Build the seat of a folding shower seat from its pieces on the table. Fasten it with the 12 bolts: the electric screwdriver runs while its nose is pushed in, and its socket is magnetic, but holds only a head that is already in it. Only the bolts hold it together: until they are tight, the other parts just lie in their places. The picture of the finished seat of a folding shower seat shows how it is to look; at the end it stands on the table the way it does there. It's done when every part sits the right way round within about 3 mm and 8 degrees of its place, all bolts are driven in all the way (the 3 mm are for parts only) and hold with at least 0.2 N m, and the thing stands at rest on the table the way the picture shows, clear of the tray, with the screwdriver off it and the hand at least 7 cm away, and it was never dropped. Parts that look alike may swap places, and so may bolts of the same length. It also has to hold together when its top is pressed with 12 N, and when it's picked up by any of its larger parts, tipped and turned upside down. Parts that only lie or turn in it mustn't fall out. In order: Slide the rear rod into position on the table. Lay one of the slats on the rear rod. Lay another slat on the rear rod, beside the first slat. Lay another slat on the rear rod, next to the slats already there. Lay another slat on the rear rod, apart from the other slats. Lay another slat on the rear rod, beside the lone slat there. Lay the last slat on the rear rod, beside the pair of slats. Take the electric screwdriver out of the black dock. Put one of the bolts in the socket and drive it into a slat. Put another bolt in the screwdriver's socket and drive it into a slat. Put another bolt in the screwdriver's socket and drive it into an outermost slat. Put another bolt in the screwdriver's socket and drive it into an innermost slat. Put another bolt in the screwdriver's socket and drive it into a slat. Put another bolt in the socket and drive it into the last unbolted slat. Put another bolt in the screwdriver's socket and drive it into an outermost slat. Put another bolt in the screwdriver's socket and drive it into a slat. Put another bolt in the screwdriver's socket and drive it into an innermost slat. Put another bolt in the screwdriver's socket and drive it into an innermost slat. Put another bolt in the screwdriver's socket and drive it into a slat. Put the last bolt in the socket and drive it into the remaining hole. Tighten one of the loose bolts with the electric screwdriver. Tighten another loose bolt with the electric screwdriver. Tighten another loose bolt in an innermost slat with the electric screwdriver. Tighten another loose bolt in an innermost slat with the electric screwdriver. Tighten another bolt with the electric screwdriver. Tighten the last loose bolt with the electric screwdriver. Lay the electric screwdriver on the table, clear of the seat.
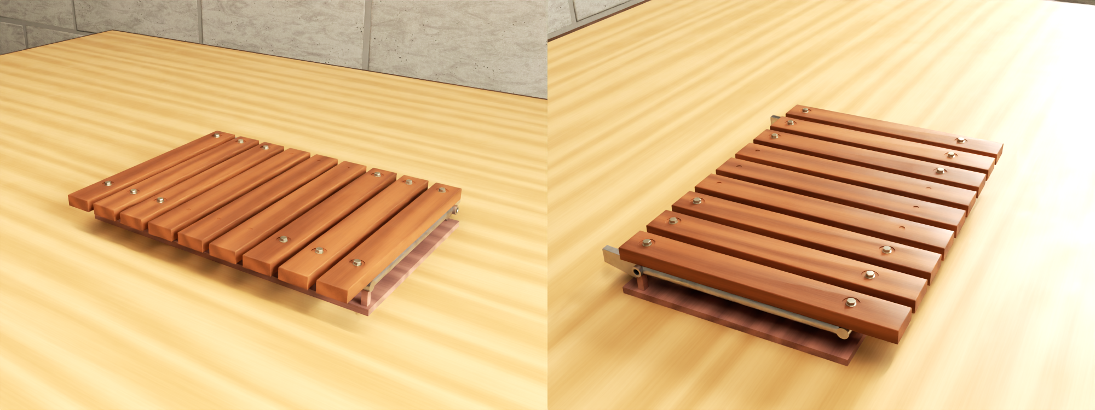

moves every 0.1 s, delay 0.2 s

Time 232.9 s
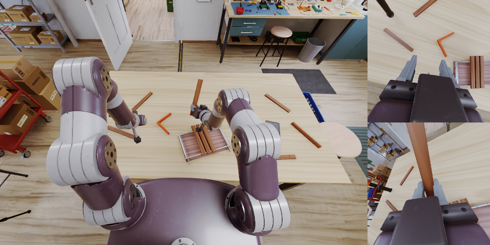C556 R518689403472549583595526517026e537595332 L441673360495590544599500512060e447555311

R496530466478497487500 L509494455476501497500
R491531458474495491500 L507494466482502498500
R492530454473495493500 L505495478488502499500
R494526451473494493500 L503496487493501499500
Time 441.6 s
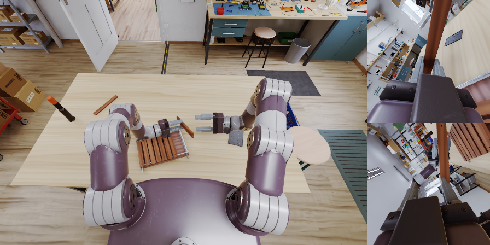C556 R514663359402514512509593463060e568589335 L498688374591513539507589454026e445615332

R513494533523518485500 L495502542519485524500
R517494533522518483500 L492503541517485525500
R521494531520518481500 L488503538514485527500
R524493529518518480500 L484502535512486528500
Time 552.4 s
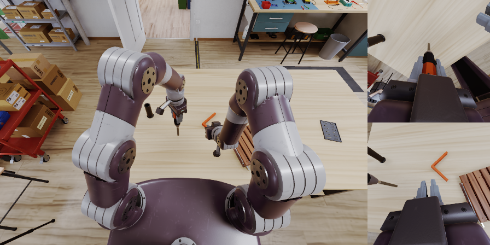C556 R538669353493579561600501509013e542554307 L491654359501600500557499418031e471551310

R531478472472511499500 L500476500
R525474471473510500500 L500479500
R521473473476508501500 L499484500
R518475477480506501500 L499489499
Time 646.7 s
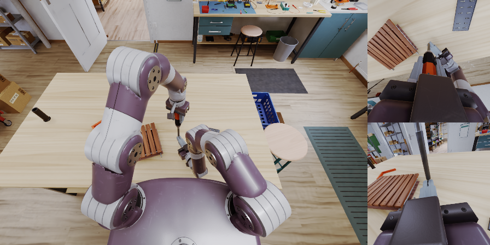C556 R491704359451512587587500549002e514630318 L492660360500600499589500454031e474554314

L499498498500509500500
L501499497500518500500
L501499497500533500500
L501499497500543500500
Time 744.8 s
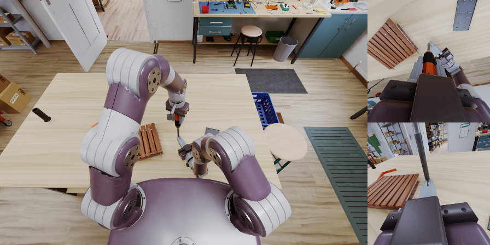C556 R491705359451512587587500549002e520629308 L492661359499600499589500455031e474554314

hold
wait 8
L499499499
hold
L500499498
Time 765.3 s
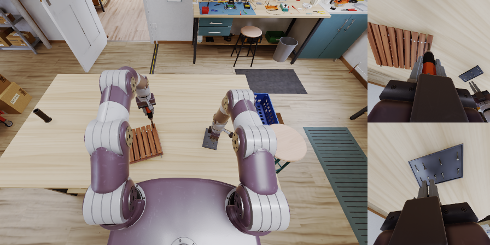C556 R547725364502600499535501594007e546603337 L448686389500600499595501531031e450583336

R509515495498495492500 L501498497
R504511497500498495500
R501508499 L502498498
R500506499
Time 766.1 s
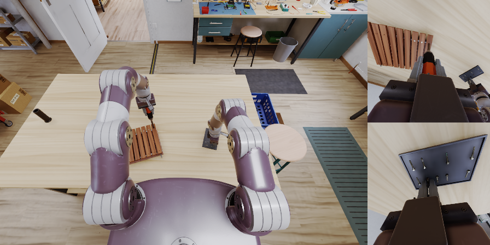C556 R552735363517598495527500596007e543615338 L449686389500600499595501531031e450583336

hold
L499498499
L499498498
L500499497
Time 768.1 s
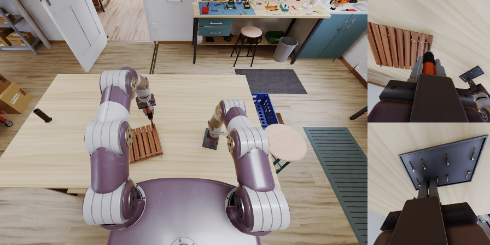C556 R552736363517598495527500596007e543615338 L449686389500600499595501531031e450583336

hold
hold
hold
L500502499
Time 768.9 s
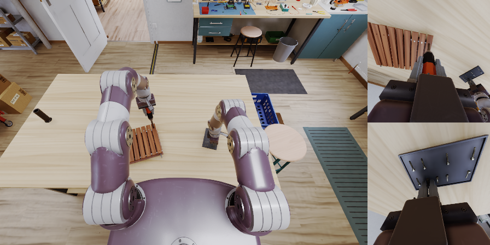C556 R552736363517598495527500596007e543615338 L449687389500600498595501531031e450584337

hold
hold
hold
hold
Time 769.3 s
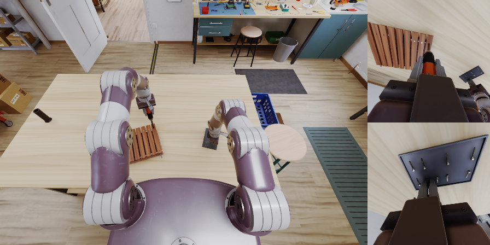C556 R552736363517598495527500596007e543615338 L449687389500600498595501531031e450584337

hold
hold
hold
hold
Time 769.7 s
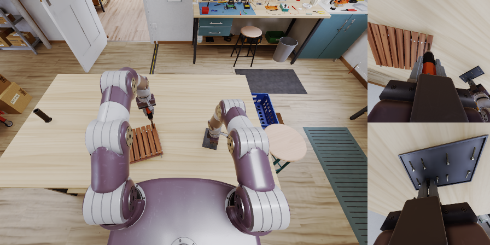C556 R552736363517598495527500596007e543615338 L449687389500600498595501531031e450584337

hold
R500500499
R500500499500500500493
R500501499 L500502498
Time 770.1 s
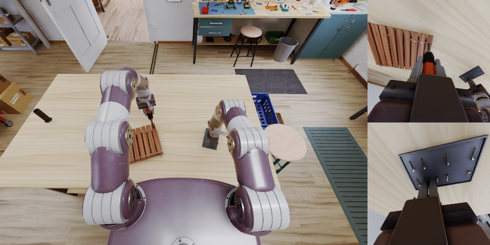C556 R552736363517598495527500596007e543615338 L449687389500600498595501531031e450584337

hold
hold
hold
hold
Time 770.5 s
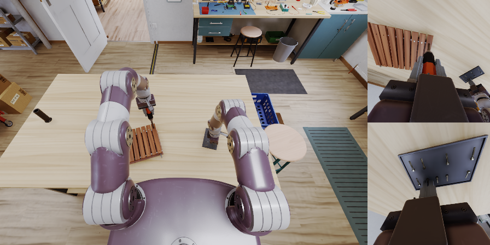C556 R552736363517598495527500596002e543615338 L448687389500600499595501531031e450584337

L500502499
hold
hold
R500500498
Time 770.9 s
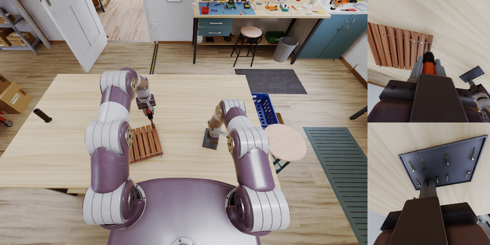C556 R552736363517598495527500596002e543615338 L448687389500600499595501531031e450584337

R500498498
R500493499
R500486499
R500480499
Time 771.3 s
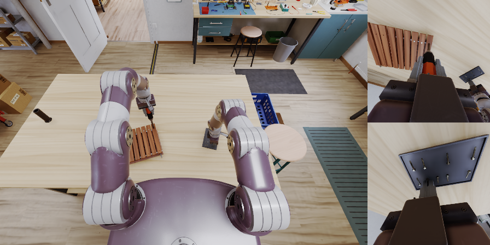C556 R552735363517598495527500596002e543613338 L448687389500600499595501531031e450584337

R500476500
R500479500
R501485499
R501492499
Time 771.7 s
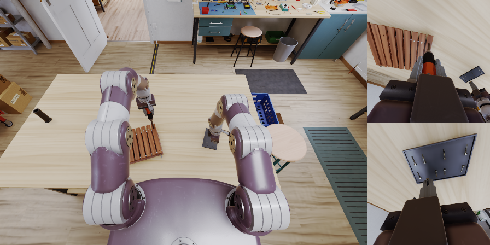C556 R552726363517598496526500596002e543605337 L448687389500600499595501531031e450584337

R500497499
hold
hold
hold
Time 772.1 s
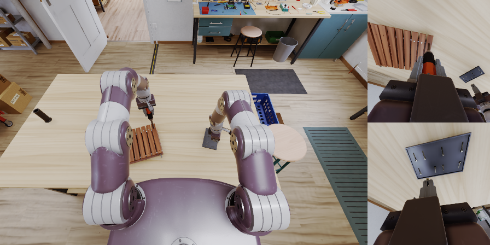C556 R552723363517598495527500596002e543603337 L448687389500600499595501531031e450584337

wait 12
R498499499500500501500
R493500500501502503500 L500500499
R488501503504506506500 L500499499
R482500505508510509500 L500498499
R479498506511512510500 L500497499
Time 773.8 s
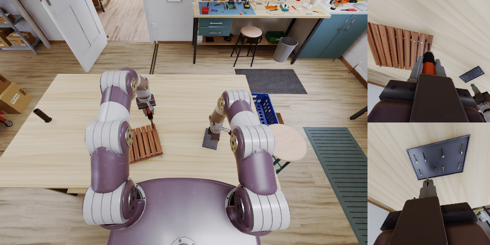C556 R550724363515599496528500596002e543603337 L448687389500600499595501531031e450584337

R481495506512512509500 L500495499
R484493505513511507500 L500494499
R485494504514511506500e495499482 L501492499
R485496503514510506500e496507469 L501492498e501498500
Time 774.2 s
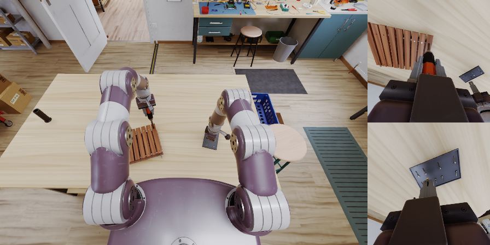C556 R541723366501599511546489588002e542599335 L449686389500600498595501531031e450583336

R486497500514509506500e496509469 L502491497
R487498498513508506500 L502490498e501495500
R486500498514508506500 L504491496
R480495500519510510500 L510485495
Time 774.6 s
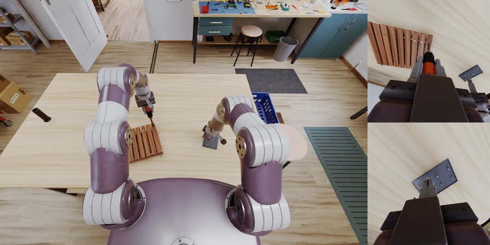C556 R536718369496595530559477578002e541598325 L449681389500600499595500531031e450579335

R473492496523511515500 L518483488
R468486492523510519500 L527479482
R465484487522507522500 L533480478
R461483482520503525500 L536480478
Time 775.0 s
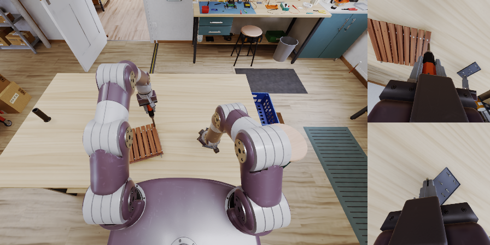C556 R527717368490582556574468560002e536602320 L453677386500600499595501531031e453574332

R458484479518500526500 L537481477
R460485477515498524500 L538482477
R464486477513496522500e485523481 L537483478499502500500
R469489482509496518500 L534484479499506500500e517486487
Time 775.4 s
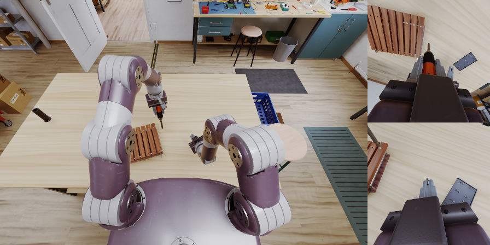C556 R508709362469551580588483545002e526612312 L470668376499600499595501531031e464562324

R474493489506496513500 L530486481500511499500
R480498497504496508500 L524488486500519499500
R487502502502497505500 L519492488499525500500
R492502505 L516492490500528500500
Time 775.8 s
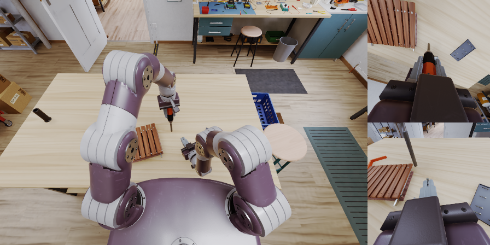C556 R495706357455531584588498548002e521620307 L484663368499600499598501518031e470558319

R496502504 L514493491500530500500
L512494492500527500500
R499500499 L509496492500522500500
L506497494500516500500
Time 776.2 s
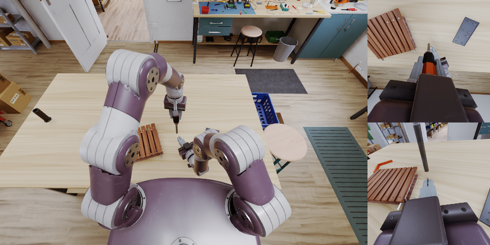C556 R492706359453528584587500549002e521621307 L491660364499600499597501475031e473556315

L504497497500510500500
L502498498500505500500
hold
hold
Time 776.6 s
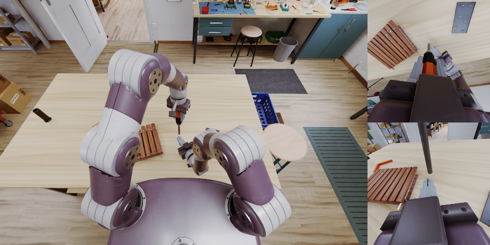C556 R492706359453528583587500549002e521621308 L494659362499600499589500455031e474555314

hold
L500498499
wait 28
L499499498
L499500497
L498501496
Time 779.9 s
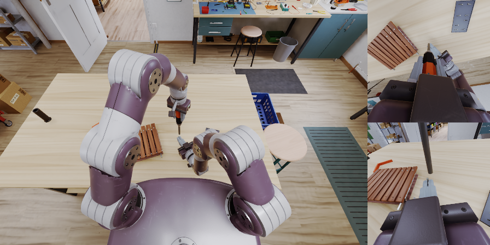C556 R492706359453528583587500549002e521621308 L494659362499600499589500454031e474555314

L498502495
L498502494
L498501495
R501498499 L499501497
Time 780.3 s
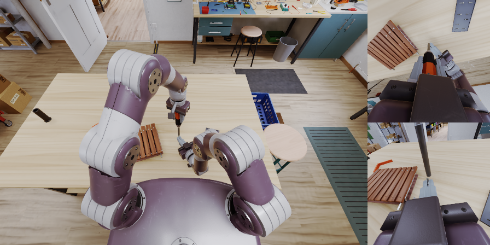C556 R492707359453528583587500549002e521621308 L493661360499600499589500454031e474555314

L500501498
R500499499 L500501499
L500498499
hold
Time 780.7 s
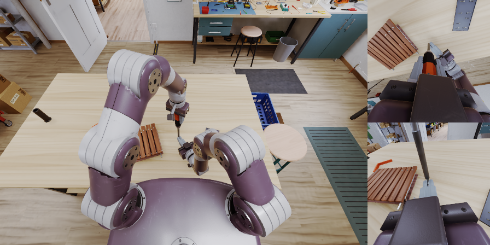C556 R492707358453529583587500549002e521621308 L492662360499600499589500454031e474555314

hold
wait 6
L499499498
hold
L500499497
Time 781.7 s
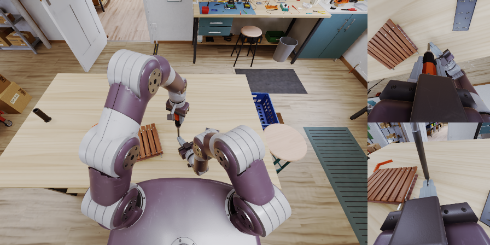C556 R492706359453529583587500549002e521621308 L492662360499600499589500454031e474555314

hold
L501499498
hold
L501499499
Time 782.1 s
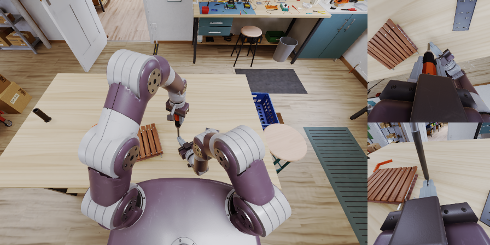C556 R492706359453529583587500549002e521621308 L492662359499600499589500454031e474555314

L501498500
hold
L499498500
hold
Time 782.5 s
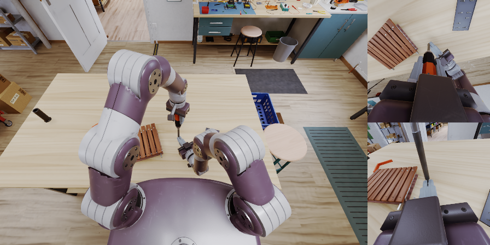C556 R492706359453529583587500549002e521621308 L493662360499600499589501454031e474555314

L499499499500502500500
L500499499500508500500
L500498498501517500500
L501498498501532500500
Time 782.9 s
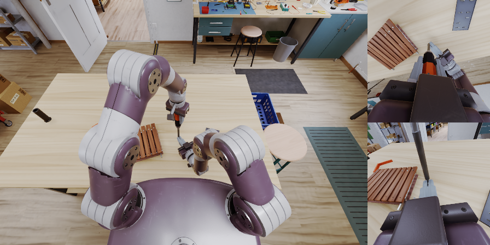C556 R492706359453529583587500549002e521621308 L492662360499600498587500452031e474555314

L501498498500543501500
L500499498500546501500
L500499498500547500500
L499498498500547500500
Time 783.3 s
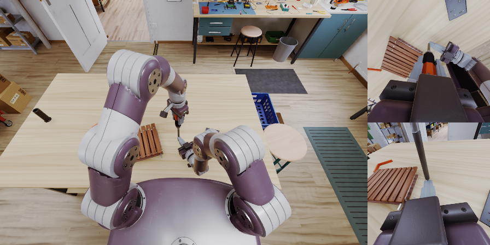C556 R492706359453528583587500549000e521621308 L493662359499600499551500414031e474555314

L499498498500534500500
L500499499500495500500
L501499499500462500500
L501499499500450500500
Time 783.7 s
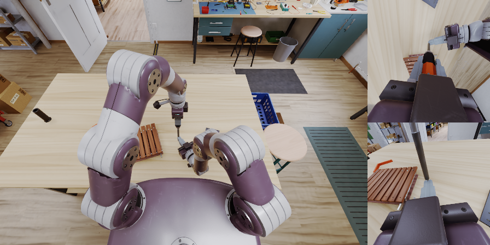C556 R492706359453528583587500549000e521621308 L492662359499600499498499400031e474555314

L500498499500447500500
L500498499500448500500
L500498499500455500500
L500499499500475500500
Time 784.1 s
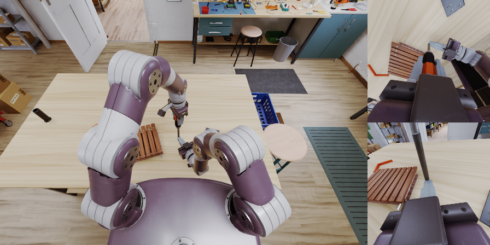C556 R492706359453528583587500549000e521621308 L492662359499600499570500428031e474555314

hold
hold
L500498499500500500500
hold
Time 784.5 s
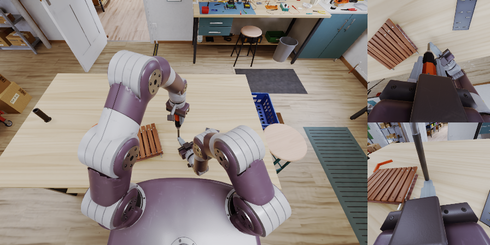C556 R492706359453528583587500549000e521621308 L492662359499600499589500454031e474556314

hold
hold
hold
hold
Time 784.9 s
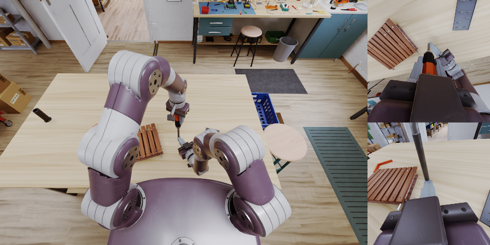C556 R492706359453528583587500549000e521621308 L492662359499600498589500454031e474556314

R500499499500500500520
hold
hold
hold
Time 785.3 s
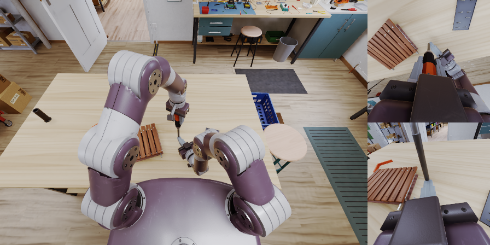C556 R492706359453529583587500549020e521621308 L492662359499600498589500454031e474556314

hold
hold
R501499498
R502498496
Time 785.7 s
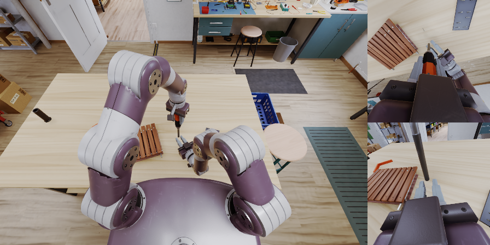C556 R492706359453529583587500549020e521621308 L492662359499600498589500454031e474556314

R504497493
R508497492500501498500 L499496499500499500500
R511497492499501497500 L498495499
R507498494e499497508 L498496499
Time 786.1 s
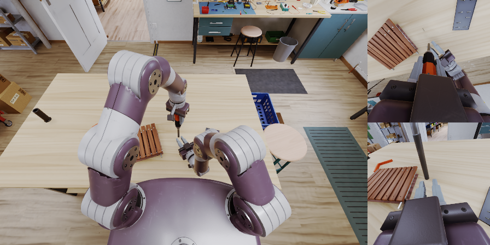C556 R494706357453529583587499549020e521620307 L492662359499600498589500454031e474555314

Re493501515
Re491503517
Re491503517
Re491503516
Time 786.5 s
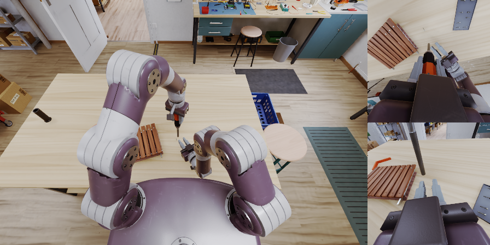C556 R496706355454531583587498549020e520619311 L492662360499600498589500455031e473555314

R501499499501500500492e493503515
R511501501499501496500 L493497499500498500500e496497502
R523503504497503490500 L483496501500495500500
R531508512494504484500 L473499504501493500500
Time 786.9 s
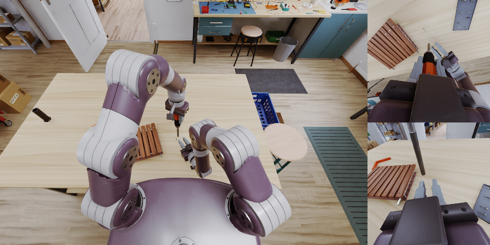C556 R497705355455532583587497548012e518618319 L491660360499600498589500455031e473554314

R536514521491504480500 L464503505501491500500
R541515524488503477500 L458505505500489500500
R545515522486501474500 L455506506500488501500
R543514518483498474500 L454507506500487501500
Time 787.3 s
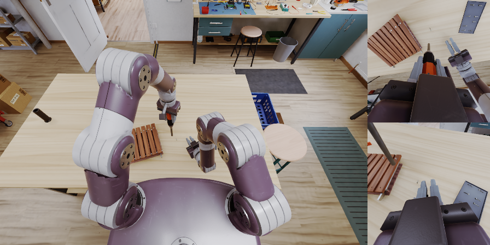C556 R509710361467547582587482545012e524614323 L480662361500600499593500464031e467554315

R540513514481494476500 L453507506500487500500
R536509510479491478500 L453507506500487500500
R533505506477488480500 L454507506500488501500
R529501503476486483500 L454507507500488501500
